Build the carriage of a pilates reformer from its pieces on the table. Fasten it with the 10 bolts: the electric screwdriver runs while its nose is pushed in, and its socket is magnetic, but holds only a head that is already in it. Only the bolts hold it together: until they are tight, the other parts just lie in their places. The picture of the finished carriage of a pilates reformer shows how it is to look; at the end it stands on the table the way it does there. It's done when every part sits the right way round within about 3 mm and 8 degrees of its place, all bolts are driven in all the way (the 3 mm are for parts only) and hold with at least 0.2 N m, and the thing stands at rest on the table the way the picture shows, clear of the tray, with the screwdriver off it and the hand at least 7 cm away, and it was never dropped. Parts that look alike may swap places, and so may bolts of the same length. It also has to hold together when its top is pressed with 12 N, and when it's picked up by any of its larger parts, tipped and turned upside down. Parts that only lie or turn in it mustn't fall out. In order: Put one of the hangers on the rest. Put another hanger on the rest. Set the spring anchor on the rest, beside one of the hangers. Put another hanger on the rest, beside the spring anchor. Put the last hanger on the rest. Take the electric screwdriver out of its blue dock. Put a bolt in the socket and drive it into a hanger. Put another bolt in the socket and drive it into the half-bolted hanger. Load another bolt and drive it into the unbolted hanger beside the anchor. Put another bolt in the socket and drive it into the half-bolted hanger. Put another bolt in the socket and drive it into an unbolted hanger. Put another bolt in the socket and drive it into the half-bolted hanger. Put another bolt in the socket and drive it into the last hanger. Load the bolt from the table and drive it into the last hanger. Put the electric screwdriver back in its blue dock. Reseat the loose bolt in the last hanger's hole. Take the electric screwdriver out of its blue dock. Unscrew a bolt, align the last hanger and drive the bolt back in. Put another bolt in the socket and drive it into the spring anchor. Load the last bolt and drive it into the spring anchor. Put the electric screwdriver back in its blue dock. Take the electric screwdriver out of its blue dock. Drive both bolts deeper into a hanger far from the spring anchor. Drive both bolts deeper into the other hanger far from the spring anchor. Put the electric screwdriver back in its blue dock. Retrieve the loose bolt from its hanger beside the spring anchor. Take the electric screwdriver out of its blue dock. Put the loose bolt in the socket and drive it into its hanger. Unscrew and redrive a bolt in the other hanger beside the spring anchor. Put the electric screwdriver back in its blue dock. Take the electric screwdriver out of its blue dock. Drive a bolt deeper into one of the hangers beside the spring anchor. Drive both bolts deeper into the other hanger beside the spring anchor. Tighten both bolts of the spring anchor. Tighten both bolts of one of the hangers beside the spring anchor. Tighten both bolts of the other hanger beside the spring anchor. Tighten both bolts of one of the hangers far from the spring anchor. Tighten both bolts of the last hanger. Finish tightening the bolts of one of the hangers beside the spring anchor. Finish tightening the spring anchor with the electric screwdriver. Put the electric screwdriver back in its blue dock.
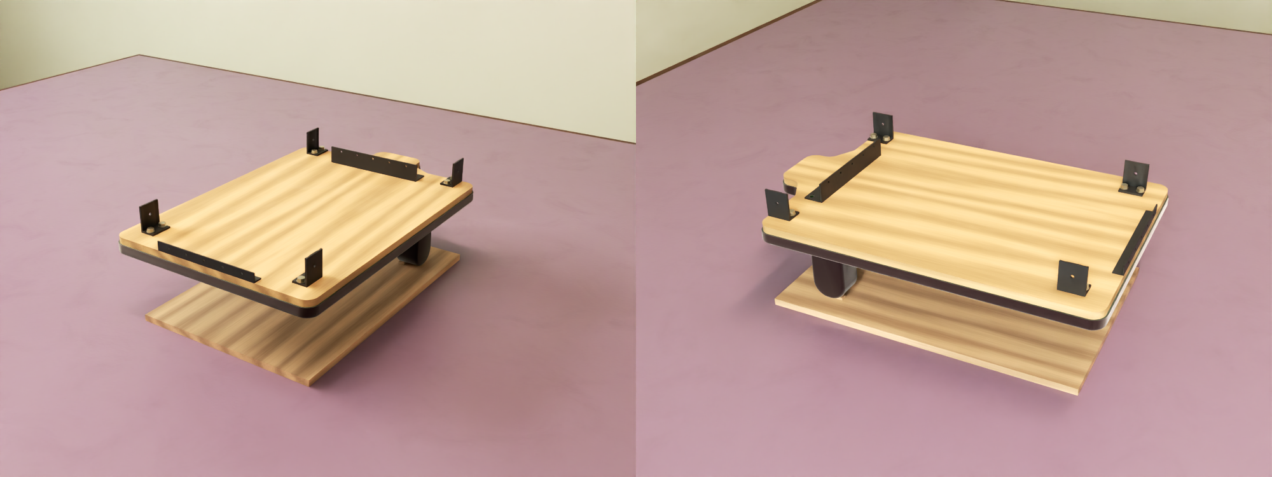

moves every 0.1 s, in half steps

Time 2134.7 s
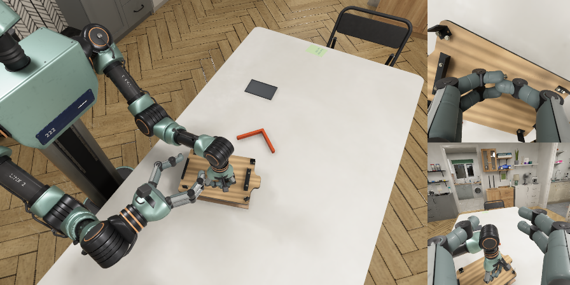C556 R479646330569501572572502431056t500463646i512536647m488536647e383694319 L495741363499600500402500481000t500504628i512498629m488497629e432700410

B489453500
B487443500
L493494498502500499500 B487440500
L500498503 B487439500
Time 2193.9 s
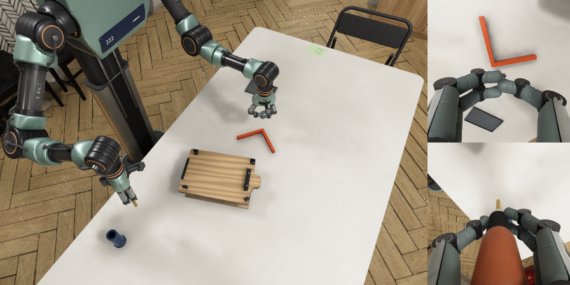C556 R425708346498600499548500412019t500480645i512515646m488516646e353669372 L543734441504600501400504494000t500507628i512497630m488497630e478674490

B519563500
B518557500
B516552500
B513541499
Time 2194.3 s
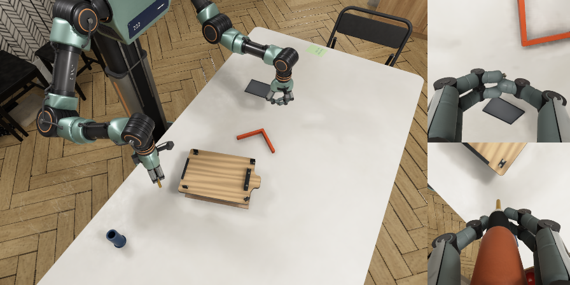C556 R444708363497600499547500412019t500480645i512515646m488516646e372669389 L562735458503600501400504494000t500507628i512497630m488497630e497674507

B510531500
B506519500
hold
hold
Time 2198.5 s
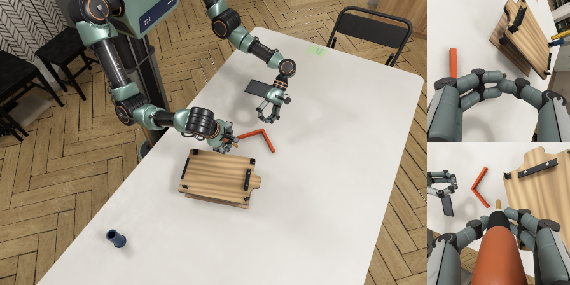C556 R506707392534588534460546420019t500480645i512515646m488516646e424684413 L542737433460565435423437485000t500507628i512497629m488497630e504676518

R589494556529518509500
R584490563526514511500
R577488567524510512500
R566490566520506510500
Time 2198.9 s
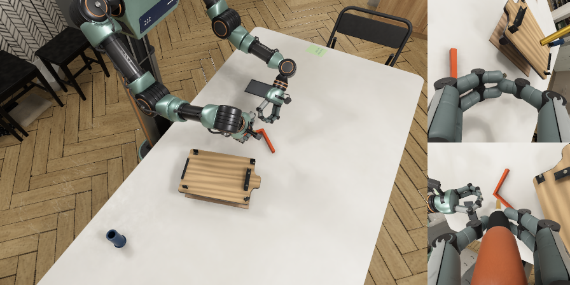C556 R524706404531583547449556435019t500480645i512515646m488516646e441679419 L542737434460565435423438485000t500507628i512497629m488497630e504677518

R554498562514504509500
R534510547506504505500
R521516535504502502500
R511518524t500531485
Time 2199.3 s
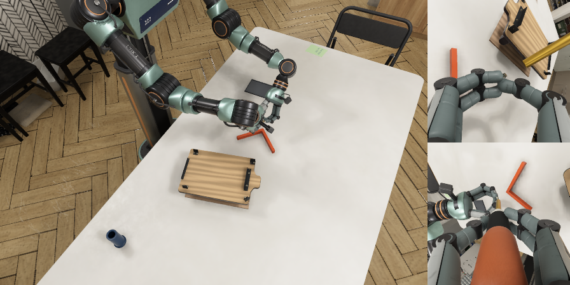C556 R533708415528580553445558441019t500480645i512515646m488516646e449676424 L542737434460565435423438486000t500507628i512497629m488497630e504677518

R505512514
R502506506
hold
L497496502
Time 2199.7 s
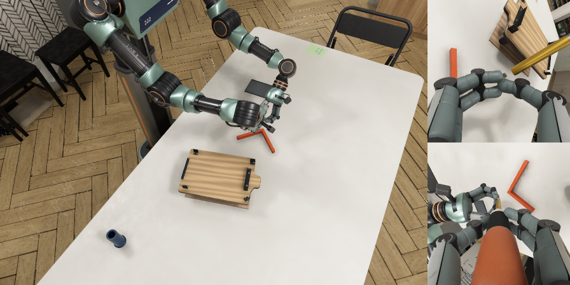C556 R534711416528580553445559441019t500480645i512515646m488516646e449676425 L542737434460565435423438486000t500507628i512497629m488497630e504677518

hold
L497496502
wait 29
R500500503
R501504504
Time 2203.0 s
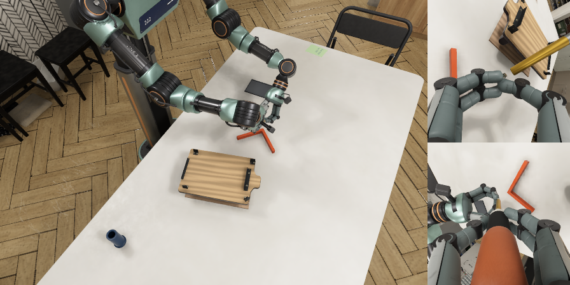C556 R534711416528580553445559441019t500480645i512515646m488516646e449676425 L542737434460565435423438486000t500507628i512497629m488497630e504677518

R500504507
R499504506
R499502506
R499502506
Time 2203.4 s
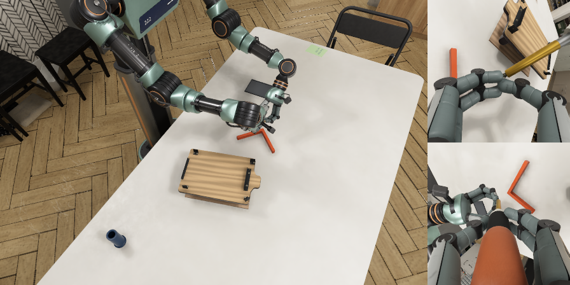C556 R534712417528580553445559441019t500480645i512515646m488516646e449676426 L542737434460565435423438486000t500507628i512497629m488497630e504677518

R499500506
R499500506
R498500504
R498500504498496497500 Lt500498500
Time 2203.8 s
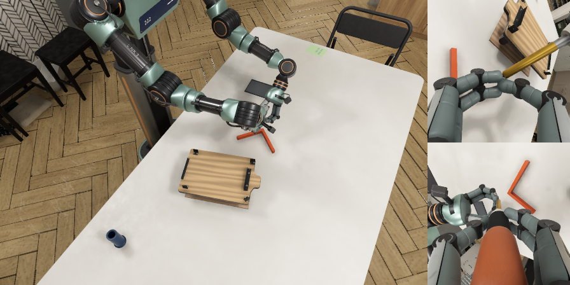C556 R535713418528580553445559441019t500480645i512515646m488516646e450676427 L542737434460565435423438485000t500507628i512496630m488497630e504677518

R498498504490470480500 Lt500498499
R500496503480444463500 Li500503499m500502499
R500496503476434453500 Lt500498499
R500498503479442458500 Lt500497498i500504498m500503498
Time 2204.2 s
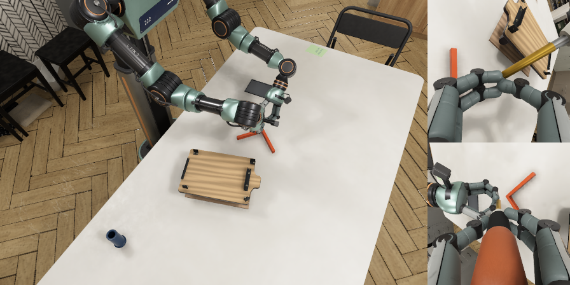C556 R535713418529580552479559422019t500480645i512515646m488516646e450676427 L542737434460565435423438485000t500506628i512496630m488497630e504677518

R497498502496486491500
R497496502513536525500
R497498502523566545500 Lm500503499
R497498502526570548500 Lt500499500i500502500m500501500
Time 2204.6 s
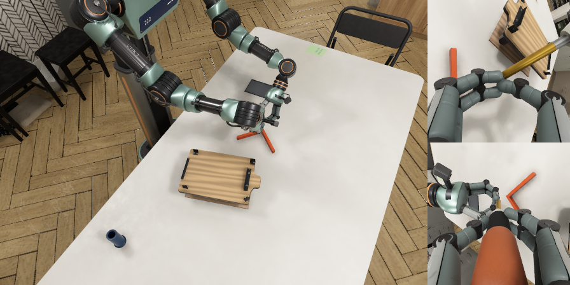C556 R535713418529580553465560428019t500480645i512515646m488516646e449676427 L542737434460565435423438486000t500506628i512497630m488498629e504677518

R497498502526572548500
R497498502527574550500
R498498504526572548500 Lt500498499i500502499m500502499
R498496504520558540500
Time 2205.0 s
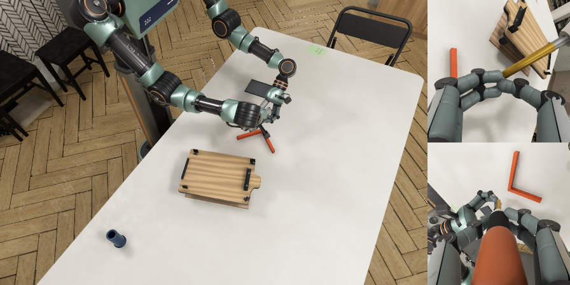C556 R535713418528580553419549469019t500480645i512515646m488516646e449676426 L542737434460565435423438486000t500506629i512497630m488497630e504677518

R498496504504514509500
R498498504487464475500
R498498504478434457500
R497496502477432455500
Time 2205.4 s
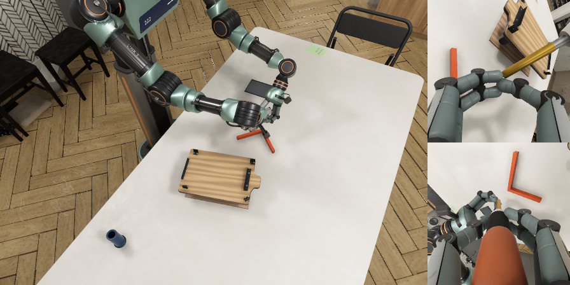C556 R535713418528580552427553458019t500480645i512515646m488516646e449676427 L542737434460565435423438486000t500506629i512497630m488497630e504677518

R497496500485454469500
R497494500
R497494500
R497492500
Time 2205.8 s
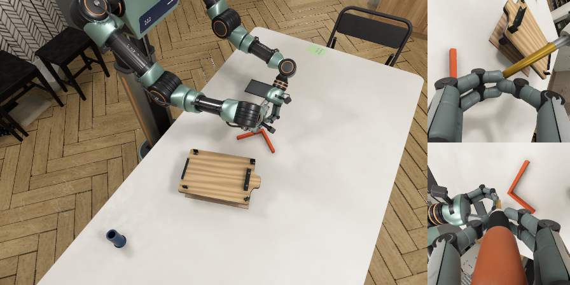C556 R535713417528580553445559441019t500480645i512515646m488516646e449676426 L542737434460565435423438486000t500506629i512497630m488497630e504677518

hold
hold
hold
hold
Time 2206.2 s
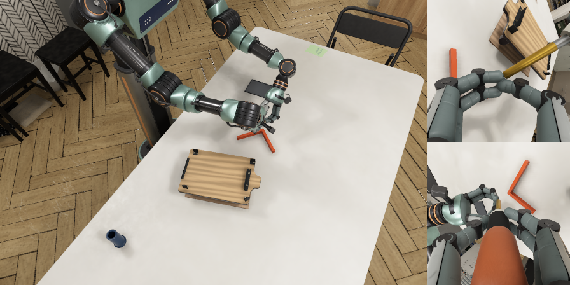C556 R535713417528580553444559441019t500480645i512515646m488516646e450676426 L542737433460565435423438486000t500506629i512497630m488497630e504677518

hold
hold
hold
hold
hold
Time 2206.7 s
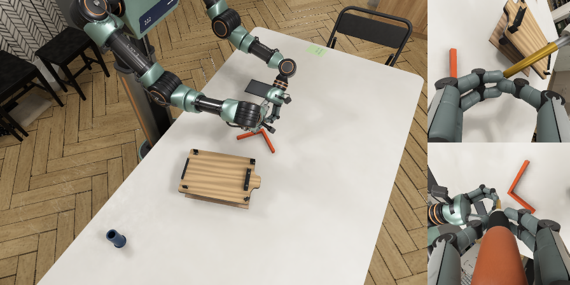C556 R535713417528580553444559441019t500480645i512515646m488516646e450676426 L542737434460565435423438486000t500506629i512497630m488497630e504677518

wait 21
L497498502t500499499i500501499m500501499
Lt500503500i500496500m500496500
Lt500507501i500491501m500491501
Lt500508501i500490501m500490501
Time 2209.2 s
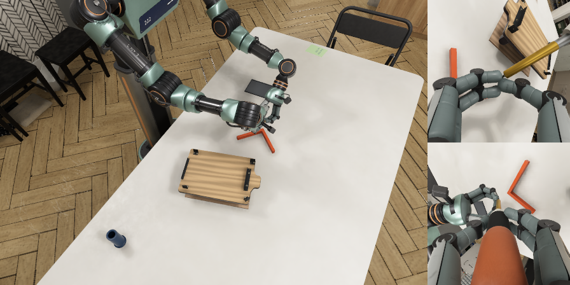C556 R535713417528580553444559441019t500480645i512515646m488516646e450676426 L542737434460565435423438486000t500509629i512494630m488494630e504677518

L498496501
Li500496500
hold
hold
R496494501 L498500507502500496500
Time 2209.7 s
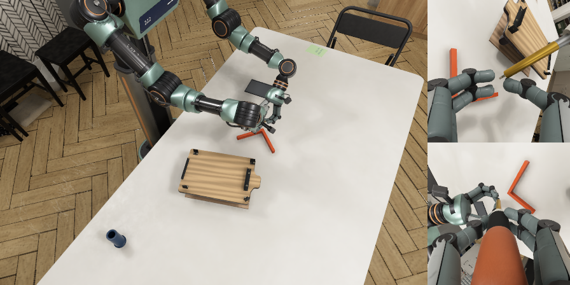C556 R535713417528580553444559441019t500480645i512515646m488516646e449676426 L542737433460565435423438486011t500515629i512487631m488487631e504676518

R495490496 L500508513507502492500
R492486486492500503500 L505518524515506487500
R487484472484502509500 L512528536526512478500
R485486459475506516500 L520532550536516471500
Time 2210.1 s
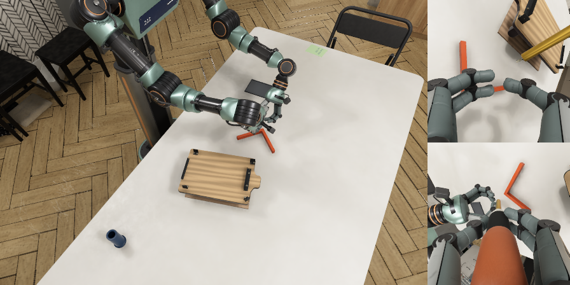C556 R533711414526583549443554438019t500480645i512515646m488516646e450675425 L544742438464575444417447483011t500515630i512487631m488487631e503677518

R482492446463508525500 L530532560544516465500
R480498435454510529500 L540526567549516462500
R475506429451512531500 L545518571550514460500
R476512433456512528500 L548506569547512463500
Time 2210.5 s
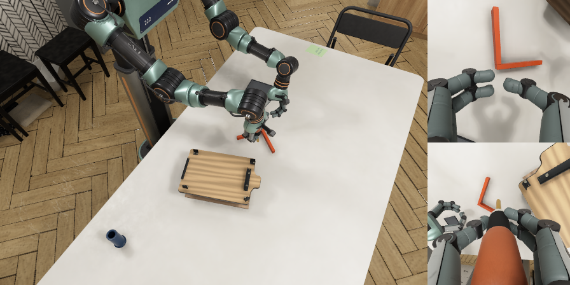C556 R529712400512597521431523432019t500480645i512515646m488516646e454672426 L552748452481595475405476480011t500515630i512487631m488487631e502677516

R480516445462508523500 L545498564542508466500
R484514462473506515500 L536494553533506473500
R489510481484504509500 L523494538521504482500
R492504493 L512494523513502490500
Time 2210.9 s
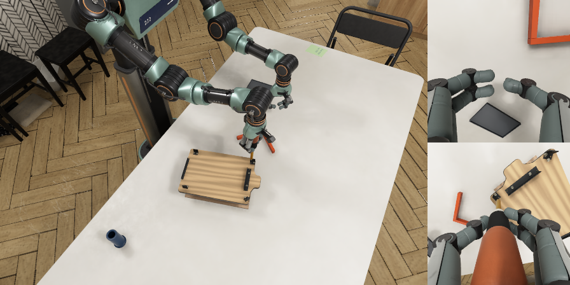C556 R526715391500600502426501433019t500480645i512515646m488516646e456670427 L561748462499600498402499482011t500515630i512487631m488487631e500677514

L504494512506500495500
R498496501
hold
hold
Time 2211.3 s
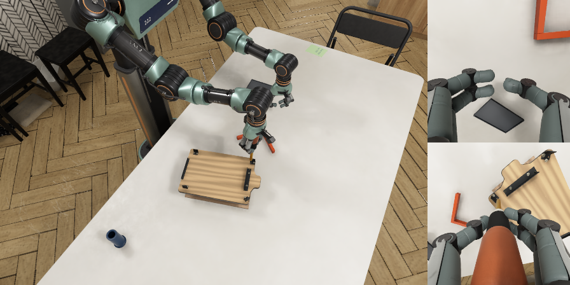C556 R526716391500600501426501433019t500480645i512515646m488516646e456670428 L562748464501600501402501482011t500515630i512487631m488487631e500677514

hold
hold
hold
hold
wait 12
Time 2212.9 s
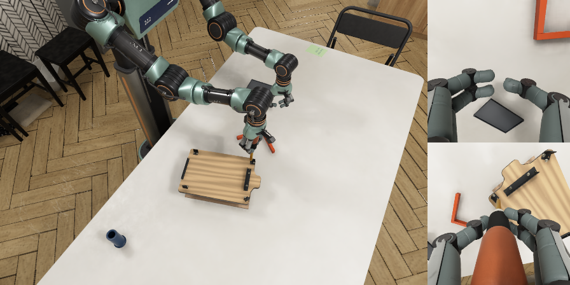C556 R526716391500600501426501433019t500480645i512515646m488516646e456670428 L562747464501600501402501482011t500515630i512487631m488487631e500677514

hold
hold
hold
hold
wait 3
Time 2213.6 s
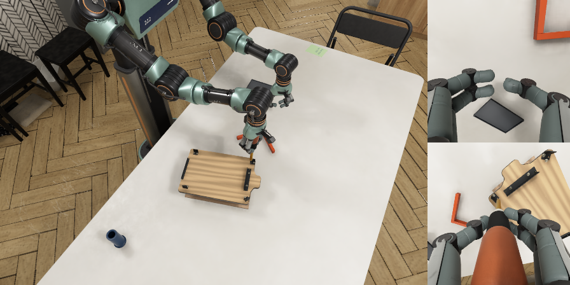C556 R526716391500600501426501433019t500480645i512515646m488516646e456670428 L562747464501600501402501482011t500515630i512487631m488487631e500677514

hold
hold
hold
hold
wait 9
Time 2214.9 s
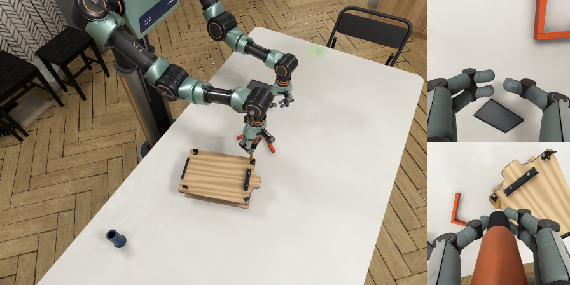C556 R526716391500600501426501433019t500480645i512515646m488516646e456670428 L562747464501600501402501482011t500515630i512487631m488487631e500677514

hold
hold
hold
hold
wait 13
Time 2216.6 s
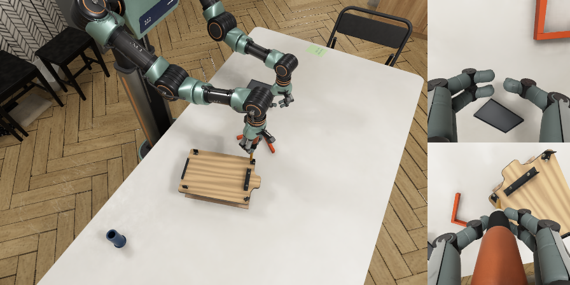C556 R526716391500600501426501433019t500480645i512515646m488516646e456670428 L562747464501600501402501482011t500515630i512487631m488487631e500677514

hold
hold
hold
hold
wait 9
